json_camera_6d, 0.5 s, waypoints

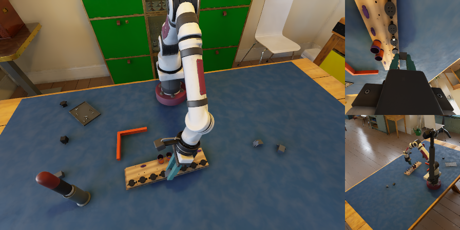R -8 195 542, -31 74 59, 19 66 -73, 20. Camera 614, -3 -64 -77
{"arm": {"position": [-0.008, 0.195, 0.542], "rotation": [0.931, 0.118, 0.344, 0.186, 0.660, -0.728], "gripper": 0.020}}

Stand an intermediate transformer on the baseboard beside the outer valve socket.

{"arm": {"position": [-0.019, 0.184, 0.547], "rotation": [0.992, 0.127, -0.012, -0.094, 0.665, -0.741], "gripper": 0.000}}
